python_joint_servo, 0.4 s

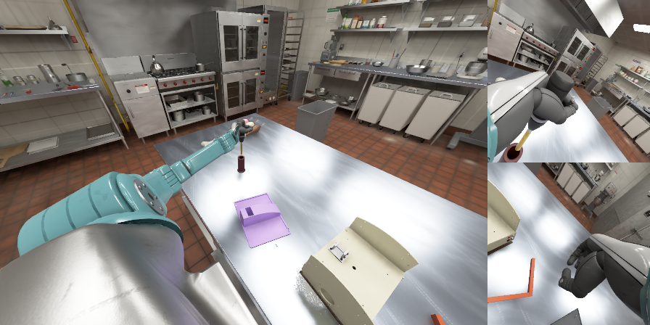R joints 41 41 -28 116 -146 91 -143, 519 -259 207, 0 0 -100, 100 0 0, 2, tips 18 34 106, 18 60 108, 6 44 74. L joints 21 52 -2 75 -6 -23 137, 612 629 254, 96 -13 -23, -14 -99 -4, 0, tips 14 -42 121, 21 -43 123, 6 -46 123. Torso joints 318. Base. Head 51 38. Camera 119 68 626, 49 61 -62, 78 -63 0
right.servo_j([0.723, 0.723, -0.489, 2.021, -2.542, 1.585, -2.493])
right.gripper.move(0.002)
right.move_thumb(0.018, 0.034, 0.106)
right.move_index(0.018, 0.060, 0.108)
right.move_middle(0.006, 0.044, 0.074)
left.servo_j([0.367, 0.901, -0.028, 1.306, -0.108, -0.397, 2.393])
left.gripper.move(0.000)
left.move_thumb(0.014, -0.042, 0.121)
left.move_index(0.021, -0.043, 0.123)
left.move_middle(0.006, -0.046, 0.123)
torso.move(0.318)
base.move(0.000, 0.000, 0.000)
head.move(0.895, 0.669)

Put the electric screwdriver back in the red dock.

right.servo_j([0.722, 0.724, -0.488, 2.021, -2.541, 1.584, -2.493])
right.move_thumb(0.018, 0.035, 0.107)
right.move_index(0.018, 0.059, 0.108)
right.move_middle(0.006, 0.044, 0.073)
left.servo_j([0.386, 0.881, -0.020, 1.290, -0.132, -0.414, 2.390])
left.move_thumb(0.029, -0.070, 0.105)
left.move_index(0.016, -0.012, 0.099)
left.move_middle(0.005, -0.038, 0.117)
